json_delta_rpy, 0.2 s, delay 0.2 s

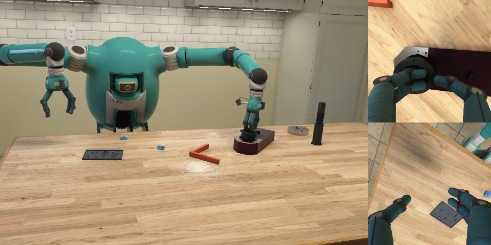R 450 -301 153, 0 0 -100, -52 85 0, 74, tips 0 -46 146, 12 45 147, -12 44 147. L 581 477 75, 7 -7 -100, -69 71 -10, 12, tips 0 16 130, 12 -14 131, -12 -13 130. Base. Camera 1914 -194 527, -92 26 -28, 26 97 4

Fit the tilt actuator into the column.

{"left": {"position": {"x": 0.1, "y": 0.9, "z": -3.9}, "rotation": {"roll": -0.7, "pitch": -0.4, "yaw": -0.5}, "grip": 0.00}}
